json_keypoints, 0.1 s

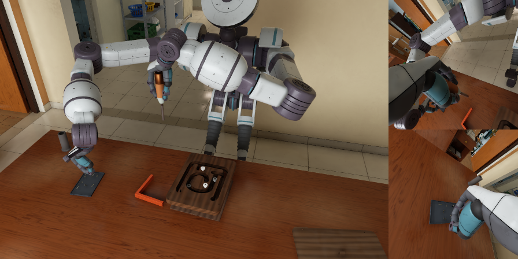R 719 -463 96, -8 20 -98, -41 -90 -15, 0, tips 25 51 133, 28 67 134, 9 55 82. L 520 -192 397, 7 -1 -100, 57 82 4, 25, tips 21 -32 153, 33 -77 154, 9 -78 154. Base. Camera 1540 242 971, -79 -23 -56, -27 96 -2
{"right": {"points": [728.5, -487.0, 213.5, 722.7, -453.7, 97.9, 714.5, -471.7, 94.8], "thumb": [24.7, 50.5, 132.7], "index": [27.6, 67.0, 134.5], "middle": [8.8, 54.5, 82.4]}, "left": {"points": [510.7, -190.9, 517.1, 532.3, -173.4, 398.3, 506.9, -210.0, 396.6], "thumb": [20.9, -32.4, 153.1], "index": [33.5, -77.1, 154.2], "middle": [8.7, -77.8, 153.7]}, "base": [0.0, 0.0, 0.000]}

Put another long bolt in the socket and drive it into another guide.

{"right": {"points": [715.8, -474.6, 224.7, 704.3, -425.7, 115.2, 693.7, -442.1, 110.8], "thumb": [25.0, 51.5, 132.5], "index": [27.6, 65.2, 133.4], "middle": [8.8, 55.0, 81.9]}, "left": {"points": [510.3, -190.8, 518.8, 527.7, -179.4, 399.7, 510.9, -203.8, 398.6], "thumb": [21.3, -59.4, 145.1], "index": [31.9, -64.5, 149.5], "middle": [8.3, -64.8, 148.1]}, "base": [0.1, 0.0, 0.000]}
